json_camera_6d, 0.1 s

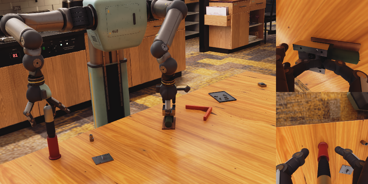R -374 108 1378, 6 94 32, 76 -25 60, 56, tips 0 -38 145, 23 103 129, 0 36 147, -23 102 129. L 138 85 1610, 5 83 55, -12 55 -83, 3, tips 0 12 129, 23 -78 145, 0 -9 131, -23 -79 145. Base. Camera 660, -6 -95 -32
{"right": {"position": [-0.374, 0.108, 1.378], "rotation": [-0.649, -0.211, 0.731, 0.759, -0.252, 0.601], "gripper": 0.056, "thumb": [0.000, -0.038, 0.145], "index": [0.023, 0.103, 0.129], "middle": [0.000, 0.036, 0.147], "ring": [-0.023, 0.102, 0.129]}, "left": {"position": [0.138, 0.085, 1.610], "rotation": [0.992, 0.025, -0.122, -0.115, 0.550, -0.827], "gripper": 0.003, "thumb": [0.000, 0.012, 0.129], "index": [0.023, -0.078, 0.145], "middle": [0.000, -0.009, 0.131], "ring": [-0.023, -0.079, 0.145]}, "base": [0.000, 0.000, 0.000]}

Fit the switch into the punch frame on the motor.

{"right": {"position": [-0.374, 0.108, 1.378], "rotation": [-0.649, -0.211, 0.731, 0.759, -0.252, 0.601], "gripper": 0.056, "thumb": [0.000, -0.038, 0.145], "index": [0.023, 0.103, 0.129], "middle": [0.000, 0.036, 0.146], "ring": [-0.023, 0.103, 0.129]}, "left": {"position": [0.138, 0.085, 1.610], "rotation": [0.992, 0.025, -0.122, -0.115, 0.550, -0.827], "gripper": 0.005, "thumb": [0.000, 0.013, 0.129], "index": [0.023, -0.078, 0.145], "middle": [0.000, -0.010, 0.131], "ring": [-0.023, -0.079, 0.145]}, "base": [0.000, 0.000, 0.000]}
